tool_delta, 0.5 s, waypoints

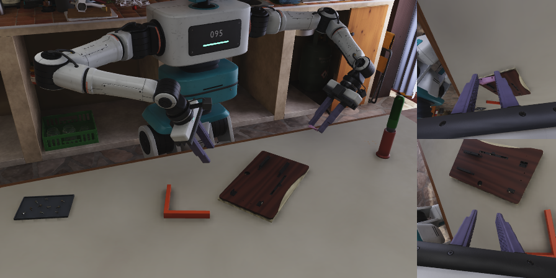R 9 641 981, 41 87 28, -22 39 -89, 42. L 403 677 1219, -59 76 -30, 54 9 -84, 35. Base. Camera 774, 1 52 85, 100 -2 0

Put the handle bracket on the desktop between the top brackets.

R592435535551524554485 L398517563497471504495 B500500500
